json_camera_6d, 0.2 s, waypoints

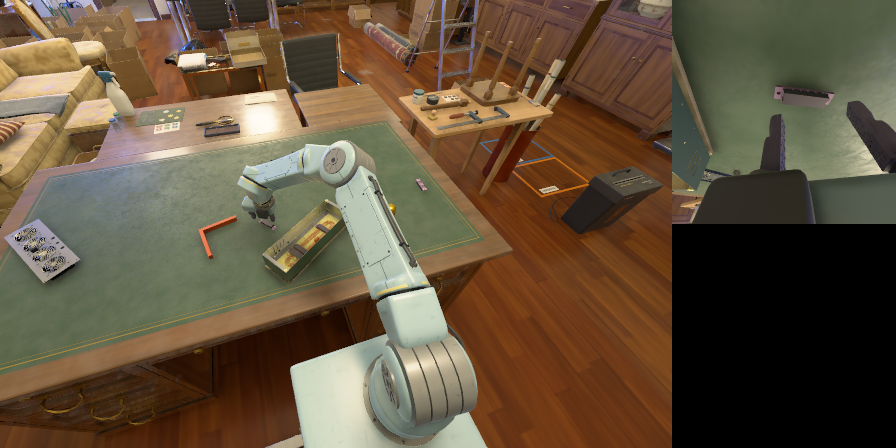R -228 -21 953, 3 53 85, -98 -13 12, 59. Base. Camera 1522, 0 -65 -76
{"arm": {"position": [-0.228, -0.021, 0.953], "rotation": [-0.179, 0.836, -0.518, -0.983, -0.135, 0.123], "gripper": 0.059}, "base": [0.000, 0.000, 0.000]}

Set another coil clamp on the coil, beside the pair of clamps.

{"arm": {"position": [-0.224, -0.019, 0.949], "rotation": [-0.430, 0.711, -0.556, -0.903, -0.324, 0.282], "gripper": 0.059}, "base": [0.000, 0.000, 0.000]}
